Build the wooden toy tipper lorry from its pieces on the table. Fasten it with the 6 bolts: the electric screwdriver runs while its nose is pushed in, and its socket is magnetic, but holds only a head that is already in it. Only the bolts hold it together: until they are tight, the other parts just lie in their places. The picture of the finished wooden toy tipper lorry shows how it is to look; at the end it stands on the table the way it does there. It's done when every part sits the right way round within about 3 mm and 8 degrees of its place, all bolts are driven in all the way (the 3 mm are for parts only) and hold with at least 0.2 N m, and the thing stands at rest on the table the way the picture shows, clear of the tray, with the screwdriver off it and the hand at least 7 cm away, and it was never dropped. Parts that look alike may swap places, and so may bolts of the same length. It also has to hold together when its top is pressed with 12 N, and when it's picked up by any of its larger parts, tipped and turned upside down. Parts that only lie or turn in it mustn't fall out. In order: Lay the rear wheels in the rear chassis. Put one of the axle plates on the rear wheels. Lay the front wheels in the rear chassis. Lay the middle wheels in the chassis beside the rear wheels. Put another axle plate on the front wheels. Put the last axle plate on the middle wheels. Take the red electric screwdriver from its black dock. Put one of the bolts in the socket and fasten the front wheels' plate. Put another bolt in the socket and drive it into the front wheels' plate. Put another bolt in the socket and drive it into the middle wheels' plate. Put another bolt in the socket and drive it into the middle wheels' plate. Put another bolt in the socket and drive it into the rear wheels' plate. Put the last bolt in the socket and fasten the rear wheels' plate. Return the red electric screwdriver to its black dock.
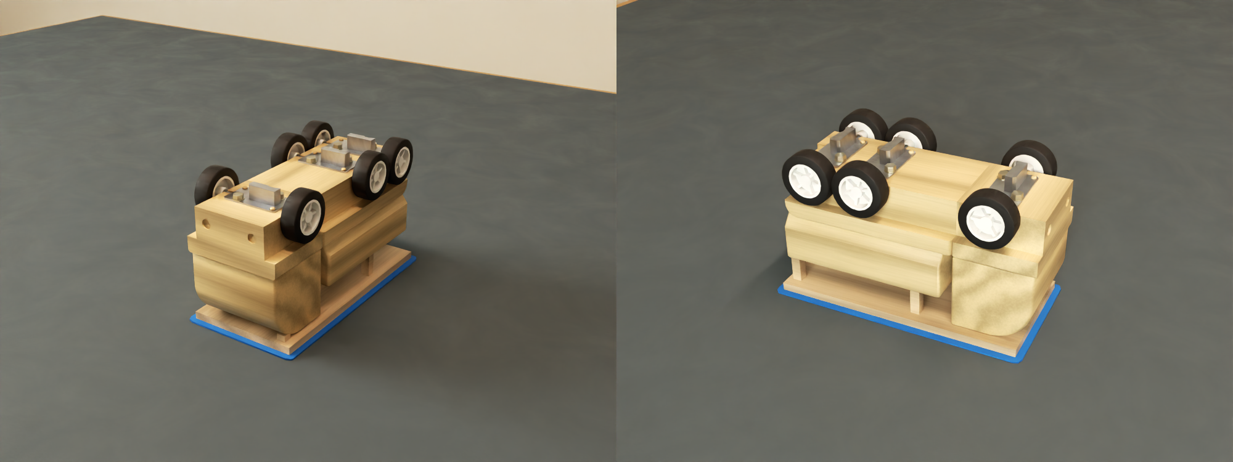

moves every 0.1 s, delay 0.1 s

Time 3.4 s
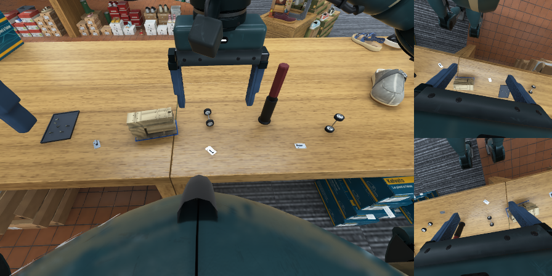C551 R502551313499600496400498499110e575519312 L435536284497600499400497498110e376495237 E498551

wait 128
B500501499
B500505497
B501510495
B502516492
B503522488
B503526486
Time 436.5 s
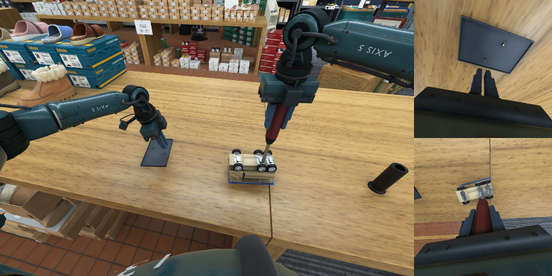C542 R545570341502600502600498494029e595524288 L460616368524597504498496600007e400553311 E513542

hold
R500506500
hold
R500506500500501500500
hold
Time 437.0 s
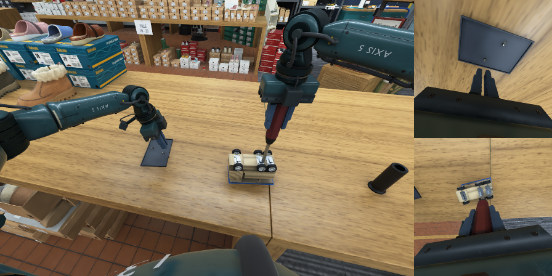C542 R545570341502600502600498494029e596524288 L460616368524597504498496600007e400553311 E513542

hold
Re501524504
hold
hold
L500500500
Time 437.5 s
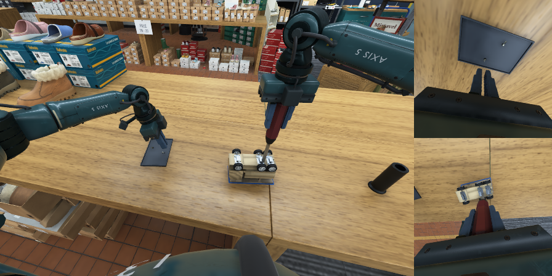C542 R545570341503600502600498493029e595529289 L460616368524597504498496600007e400553311 E513542

hold
hold
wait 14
R500505501 L500503500
R500503501 L500507500500501500500
R500500501 L499511500500502500500
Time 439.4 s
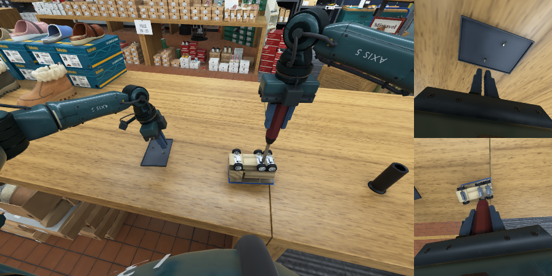C542 R545570341502600502600498493029e595529289 L460617368524597504498496600007e400553311 E513542

R500498500 L499513500500503500500
R500493500 L499514500
R500487500500499500500 L500514500500501501500
R498480499500497500500 L500510500
R496481495500493500500 L499507500500501500500
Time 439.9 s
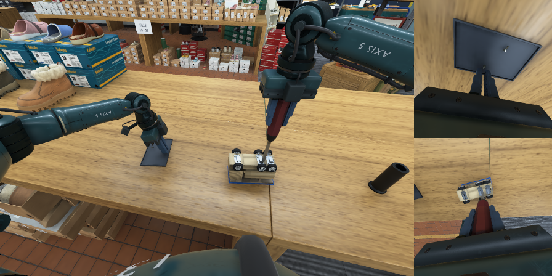C542 R545567341502600502600498494029e595528288 L459623368524597503502496600007e401556311 E513542

R493484491500485500500e499489498 L499505499
R489487487500478500500e500484497 L501502499500500500493
R485491483500472500500 L501502499
R483495482500468500500
R483498482500468500500
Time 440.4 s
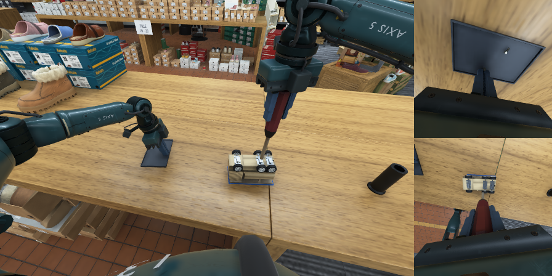C542 R540560336501600503596498527029e594523288 L459626368523597503502496600002e402557311 E513542

R483499482500469500500
R482500482500468500500
R482501482499468500500e495494500
R484502484499471500500e496489498
R487502487500477500500
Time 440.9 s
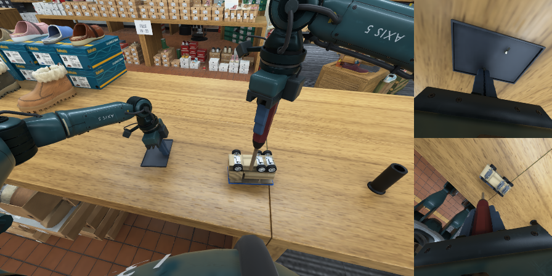C542 R530559326499600503562498578029e592522289 L459626368523597503502496600002e402557311 E513542

R491502490500483500500
R494502494500489500500
R497501498500495500500
hold
hold
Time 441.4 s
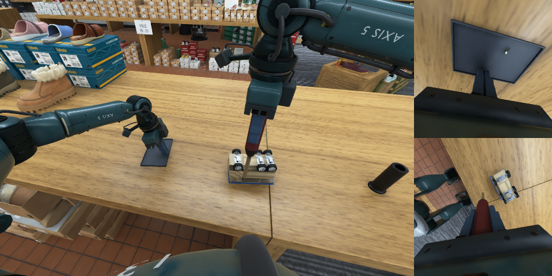C542 R525560322499600503538498593029e591520289 L459625368523597503502496600002e402557311 E513542

hold
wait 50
L500499500
L500495499
L502487499501502499500
L503480498502505498500
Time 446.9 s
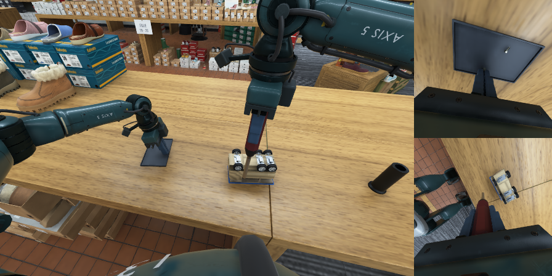C542 R525560322498600502538498593029e591520289 L459624367524597503503496600002e402556311 E513542

L506479495503511497500
L510481493504518496500
L514486489507525494500
L517491486509530492500
L519493484510533491500
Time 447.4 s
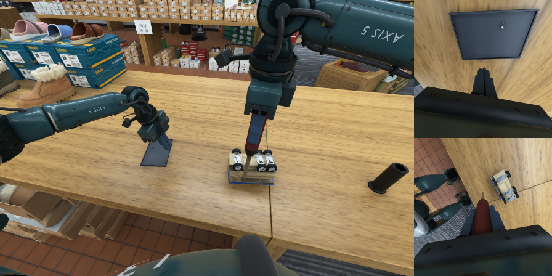C542 R525560322498600502538498593029e591520289 L464614363533594503534485593002e398554309 E513542

L519494484511534491500
L520494484513534491500
L520494483514533490500
L520494483514532490500
L520495483514531490500
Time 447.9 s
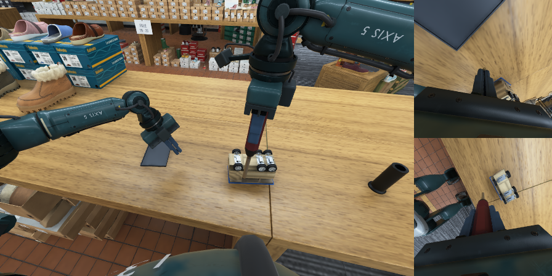C542 R525560322498600502538498593029e591520289 L474611355549587498577457548002e396556307 E513542

L520494484515530489500e498503497
L520495483517530489500
L520495483519530489500
L520496483519530488500
L520495483519529488500
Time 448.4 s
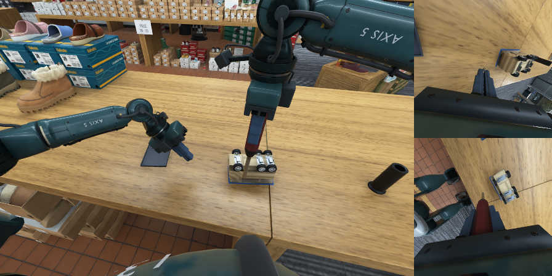C542 R525561322498600503538498593029e591521289 L485609347563577491575436484002e395559305 E513542

L520495482520528488500
L520496482521526487500
L520497483521525487500
L520498483522524487500
L521497482524524486500
